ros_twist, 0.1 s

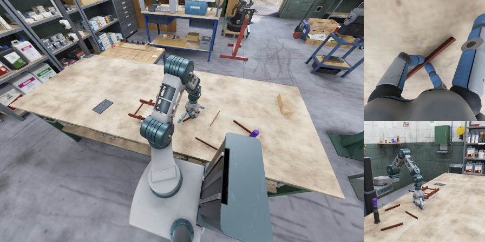R 40 -510 20, 0 1 -100, 77 -64 0, 8, tips 0 -13 158, 124 0 139, 0 14 158, -124 0 139. Base. Head -75 54. Camera -41 92 778, 15 -57 -81, -97 -26 0

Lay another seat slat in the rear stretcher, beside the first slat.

twist: {linear: {x: 0.000, y: 0.000, z: 0.000}, angular: {x: 0.00, y: 0.00, z: 0.00}}
gripper: {position: 0.000}
thumb: {thumb_x: 0.000, thumb_y: 0.016, thumb_z: 0.000}
index: {index_x: 0.000, index_y: 0.000, index_z: 0.000}
middle: {middle_x: 0.000, middle_y: -0.014, middle_z: 0.000}
ring: {ring_x: 0.000, ring_y: 0.000, ring_z: 0.000}
cmd_vel: {linear: {x: 0.000, y: 0.000}, angular: {z: 0.00}}
head: {pan: 0.00, tilt: 0.00}
